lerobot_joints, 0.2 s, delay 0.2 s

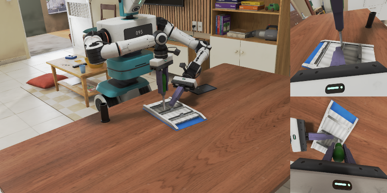R joints 91 32 -83 96 -88 98 -128, 472 -131 145, 1 0 -100, 21 -98 0, 35. L joints 56 34 -78 98 91 -28 146, 478 -83 55, 19 -86 -47, -98 -21 -1, 0. Torso joints 290. Base. Camera 1553 -1097 722, -73 57 -39, 64 77 -7
{"right_j1.pos": 91.3, "right_j2.pos": 32.4, "right_j3.pos": -82.8, "right_j4.pos": 96.4, "right_j5.pos": -88.4, "right_j6.pos": 97.5, "right_j7.pos": -127.9, "right_grip.pos": 27, "left_j1.pos": 56.1, "left_j2.pos": 33.6, "left_j3.pos": -78.4, "left_j4.pos": 98.0, "left_j5.pos": 90.6, "left_j6.pos": -28.2, "left_j7.pos": 146.2, "left_grip.pos": 0, "t1.pos": 290.0, "forward.pos": 0.0, "left.pos": 0.0, "turn_left.pos": 0.0}

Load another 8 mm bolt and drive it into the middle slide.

{"right_j1.pos": 93.5, "right_j2.pos": 31.2, "right_j3.pos": -81.3, "right_j4.pos": 95.9, "right_j5.pos": -86.3, "right_j6.pos": 99.9, "right_j7.pos": -126.9, "right_grip.pos": 0, "left_j1.pos": 59.5, "left_j2.pos": 36.3, "left_j3.pos": -79.3, "left_j4.pos": 102.3, "left_j5.pos": 85.5, "left_j6.pos": -30.7, "left_j7.pos": 149.6, "left_grip.pos": 0, "t1.pos": 290.1, "forward.pos": -0.1, "left.pos": 0.0, "turn_left.pos": 0.0}
